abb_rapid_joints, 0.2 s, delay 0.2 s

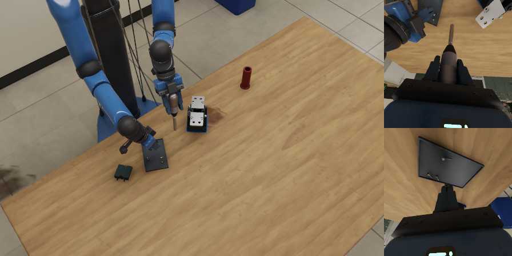R joints 6 8 85 25 -92 -100, 494 -165 65, 5 41 -91, -99 -7 -9, 3. L joints -38 20 106 -11 -99 19, 525 -79 271, 45 -12 -89, 26 96 0, 39. Torso joints 742. Base. Camera 1242 -577 1359, -45 37 -81, 64 77 -1
T_ROB_R: MoveAbsJ [5.7,7.7,84.7,24.5,-91.7,-99.7], vmax, fine, tool0;
T_ROB_R: g_MoveTo 2.8;
T_ROB_L: MoveAbsJ [-37.8,19.5,105.6,-10.5,-99.2,18.5], vmax, fine, tool0;
T_ROB_L: g_MoveTo 38.8;
Set_torso [742.3];
Set_base [0.0,0.0,0.0];

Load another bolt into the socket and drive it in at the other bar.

T_ROB_R: MoveAbsJ [9.1,7.4,82.1,34.3,-89.6,-74.6], vmax, fine, tool0;
T_ROB_R: g_MoveTo 0.0;
T_ROB_L: MoveAbsJ [-37.9,19.5,105.8,-10.6,-99.3,18.5], vmax, fine, tool0;
T_ROB_L: g_MoveTo 1.0;
Set_base [0.0,-0.1,0.0];
